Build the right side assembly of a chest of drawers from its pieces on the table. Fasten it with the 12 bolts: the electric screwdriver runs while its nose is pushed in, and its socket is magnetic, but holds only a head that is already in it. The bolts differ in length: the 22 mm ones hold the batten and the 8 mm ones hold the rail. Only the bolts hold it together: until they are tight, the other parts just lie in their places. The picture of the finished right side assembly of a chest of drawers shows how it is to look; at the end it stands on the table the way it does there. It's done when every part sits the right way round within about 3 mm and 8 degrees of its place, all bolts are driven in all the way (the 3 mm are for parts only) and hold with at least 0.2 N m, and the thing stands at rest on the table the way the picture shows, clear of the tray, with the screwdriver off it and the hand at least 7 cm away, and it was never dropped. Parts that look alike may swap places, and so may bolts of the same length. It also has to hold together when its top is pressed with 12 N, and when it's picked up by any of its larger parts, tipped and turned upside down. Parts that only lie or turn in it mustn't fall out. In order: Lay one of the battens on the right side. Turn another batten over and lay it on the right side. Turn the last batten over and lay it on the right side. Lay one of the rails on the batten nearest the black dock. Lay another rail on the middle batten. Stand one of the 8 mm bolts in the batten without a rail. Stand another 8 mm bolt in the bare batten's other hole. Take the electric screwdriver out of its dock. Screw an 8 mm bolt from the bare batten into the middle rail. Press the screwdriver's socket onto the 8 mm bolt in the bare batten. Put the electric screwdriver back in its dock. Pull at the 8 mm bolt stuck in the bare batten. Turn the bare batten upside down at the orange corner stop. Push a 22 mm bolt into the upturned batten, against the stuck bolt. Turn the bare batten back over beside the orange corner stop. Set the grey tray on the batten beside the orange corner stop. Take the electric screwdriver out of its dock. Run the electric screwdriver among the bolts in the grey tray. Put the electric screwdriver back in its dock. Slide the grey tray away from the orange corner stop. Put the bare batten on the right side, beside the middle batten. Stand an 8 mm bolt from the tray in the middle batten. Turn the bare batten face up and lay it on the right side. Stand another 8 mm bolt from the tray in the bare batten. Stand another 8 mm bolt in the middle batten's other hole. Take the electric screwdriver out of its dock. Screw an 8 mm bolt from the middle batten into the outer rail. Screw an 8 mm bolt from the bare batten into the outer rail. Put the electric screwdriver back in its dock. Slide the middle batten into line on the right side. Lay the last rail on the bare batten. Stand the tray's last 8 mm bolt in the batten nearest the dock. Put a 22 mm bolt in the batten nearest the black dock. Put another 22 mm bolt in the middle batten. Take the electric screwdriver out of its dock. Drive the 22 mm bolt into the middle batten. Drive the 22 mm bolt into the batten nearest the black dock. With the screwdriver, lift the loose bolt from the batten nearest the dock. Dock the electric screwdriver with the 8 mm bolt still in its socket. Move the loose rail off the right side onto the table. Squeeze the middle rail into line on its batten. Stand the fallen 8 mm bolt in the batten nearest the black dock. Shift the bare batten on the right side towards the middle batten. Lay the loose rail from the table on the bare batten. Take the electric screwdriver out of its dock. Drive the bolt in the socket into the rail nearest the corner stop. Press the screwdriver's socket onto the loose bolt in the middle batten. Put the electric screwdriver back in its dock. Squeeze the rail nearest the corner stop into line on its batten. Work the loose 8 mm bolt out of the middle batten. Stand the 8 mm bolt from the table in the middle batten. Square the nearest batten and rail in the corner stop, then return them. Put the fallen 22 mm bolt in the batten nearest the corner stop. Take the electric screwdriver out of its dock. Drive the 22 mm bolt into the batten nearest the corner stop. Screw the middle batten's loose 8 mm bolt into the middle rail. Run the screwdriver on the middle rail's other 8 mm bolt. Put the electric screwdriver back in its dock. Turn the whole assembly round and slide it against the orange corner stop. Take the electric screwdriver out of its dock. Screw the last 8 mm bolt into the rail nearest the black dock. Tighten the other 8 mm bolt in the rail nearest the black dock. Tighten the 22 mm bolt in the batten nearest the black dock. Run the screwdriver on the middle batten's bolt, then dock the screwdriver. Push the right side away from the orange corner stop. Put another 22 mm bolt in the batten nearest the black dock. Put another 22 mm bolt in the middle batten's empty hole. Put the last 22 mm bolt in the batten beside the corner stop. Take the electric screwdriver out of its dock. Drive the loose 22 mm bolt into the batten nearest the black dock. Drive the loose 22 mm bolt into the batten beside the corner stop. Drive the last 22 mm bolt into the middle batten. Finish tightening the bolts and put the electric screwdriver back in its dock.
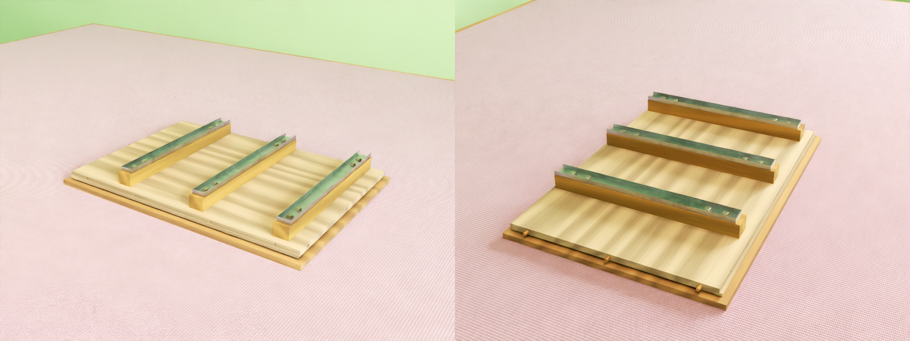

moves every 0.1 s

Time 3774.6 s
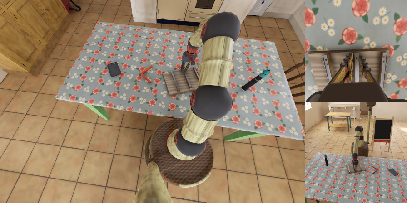C566 R568705416500600501597499522020e554565339

hold
hold
hold
hold
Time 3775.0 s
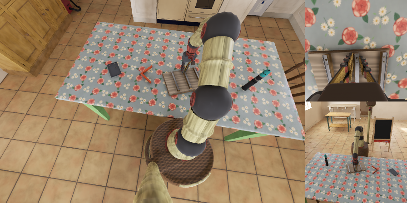C566 R568705416500600501597499522020e554565339

hold
hold
hold
hold
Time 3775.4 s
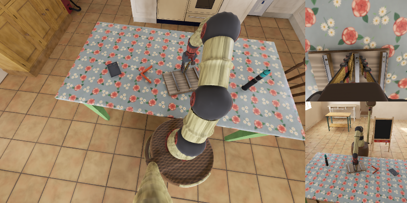C566 R568705416500600501597499522020e554565339

hold
hold
hold
hold
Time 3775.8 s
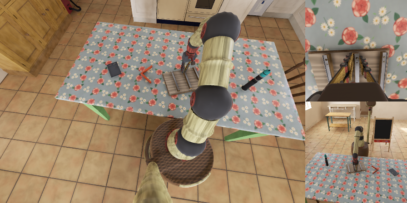C566 R568705416500600501597499522020e554565339

hold
hold
hold
hold
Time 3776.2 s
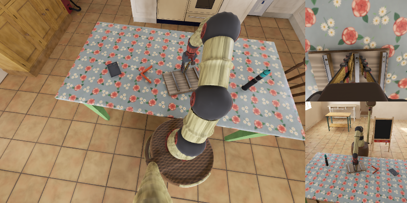C566 R568705416500600501597500522020e554565339

hold
hold
hold
hold
